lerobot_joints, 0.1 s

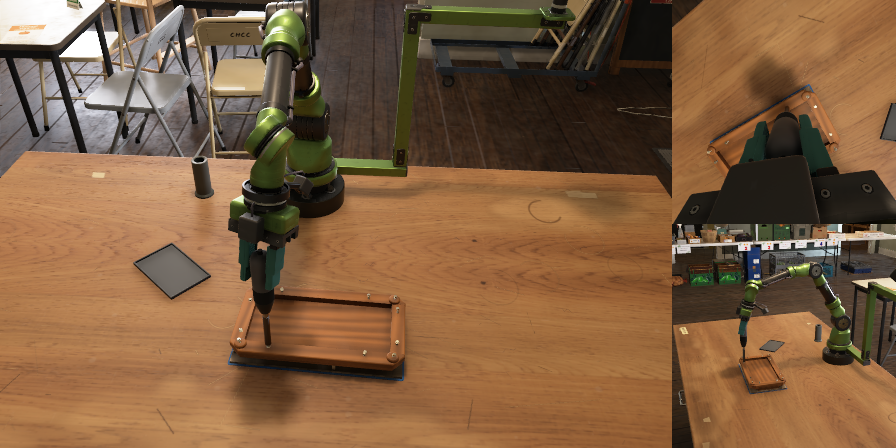R joints 8 25 9 81 -31 72 8, 511 -28 211, 22 -9 -97, -39 -92 0, 35. Camera 1166 121 830, -79 -4 -61, -6 100 1
{"j1.pos": 7.6, "j2.pos": 25.5, "j3.pos": 9.3, "j4.pos": 81.4, "j5.pos": -30.7, "j6.pos": 71.6, "j7.pos": 7.8, "grip.pos": 37}

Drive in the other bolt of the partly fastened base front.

{"j1.pos": 6.7, "j2.pos": 25.1, "j3.pos": 9.5, "j4.pos": 78.8, "j5.pos": -31.7, "j6.pos": 75.2, "j7.pos": 6.1, "grip.pos": 26}
